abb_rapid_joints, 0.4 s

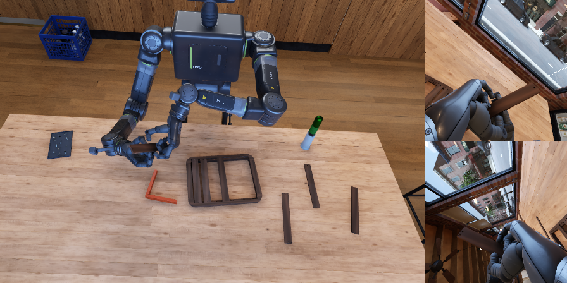R joints 22 17 4 92 119 -59 71, 520 -177 1089, -2 64 77, 78 50 -39, 13, tips 18 28 106, 18 67 107, 6 45 63, -10 43 56, -21 41 51. L joints 85 6 -78 99 34 -77 159, 515 -179 1074, 33 -85 -41, -78 -49 39, 25, tips 17 -19 106, 17 -75 108, 6 -44 74, -10 -40 66, -21 -39 59. Torso joints 284. Base. Camera 1090 2 1881, -61 3 -79, -2 100 6
T_ROB_R: MoveAbsJ [22.2,16.7,4.2,92.4,118.8,-58.8,71.2], vmax, fine, tool0;
T_ROB_R: g_MoveTo 13.1;
T_ROB_R: Set_thumb [17.6,27.5,106.2];
T_ROB_R: Set_index [17.9,66.6,107.1];
T_ROB_R: Set_middle [6.2,44.7,63.0];
T_ROB_R: Set_ring [-9.7,42.5,56.1];
T_ROB_R: Set_little [-21.3,41.4,51.1];
T_ROB_L: MoveAbsJ [85.0,5.6,-78.0,99.0,33.9,-76.8,159.3], vmax, fine, tool0;
T_ROB_L: g_MoveTo 25.2;
T_ROB_L: Set_thumb [16.8,-18.9,106.4];
T_ROB_L: Set_index [16.6,-74.6,107.6];
T_ROB_L: Set_middle [6.4,-43.6,73.8];
T_ROB_L: Set_ring [-10.2,-40.2,66.0];
T_ROB_L: Set_little [-21.1,-39.5,59.5];
Set_torso [283.7];
Set_base [0.0,0.0,0.0];

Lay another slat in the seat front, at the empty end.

T_ROB_R: g_MoveTo 0.0;
T_ROB_R: Set_thumb [17.9,33.4,104.0];
T_ROB_R: Set_index [18.5,61.5,105.1];
T_ROB_R: Set_middle [6.2,44.4,63.7];
T_ROB_R: Set_ring [-9.8,42.7,55.8];
T_ROB_R: Set_little [-21.0,41.4,51.1];
T_ROB_L: MoveAbsJ [84.8,5.3,-78.2,98.7,33.6,-76.8,159.4], vmax, fine, tool0;
T_ROB_L: g_MoveTo 19.4;
T_ROB_L: Set_thumb [16.8,-23.9,106.4];
T_ROB_L: Set_index [16.6,-69.6,107.6];
T_ROB_L: Set_middle [6.4,-43.5,73.1];
T_ROB_L: Set_ring [-10.3,-40.2,66.1];
T_ROB_L: Set_little [-20.7,-39.5,58.9];
Set_base [0.0,-0.1,0.0];
